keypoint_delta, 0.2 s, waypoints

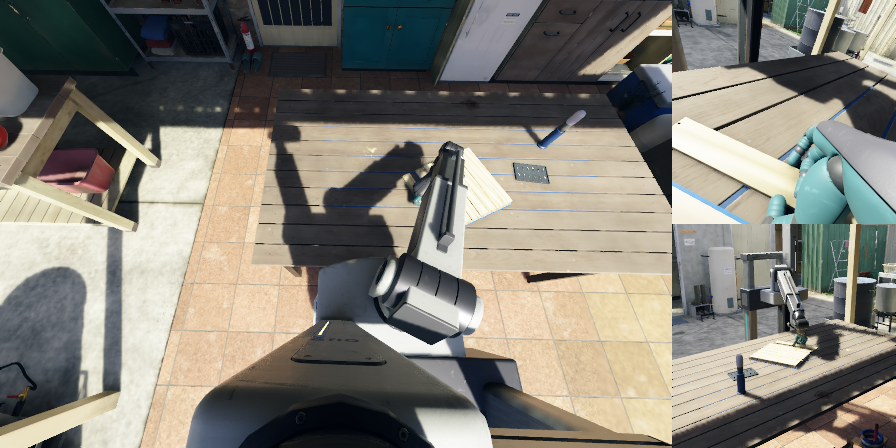R 388 885 443, 24 92 -30, -91 10 -41, 18, tips 17 22 105, 17 74 104, 6 36 87, -8 32 78, -18 32 70. Base. Camera 884, 0 93 36, 100 0 0

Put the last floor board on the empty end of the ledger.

R501502500487501494514498506t500504499i500496500m500500498r500499498l501500499 B500500500
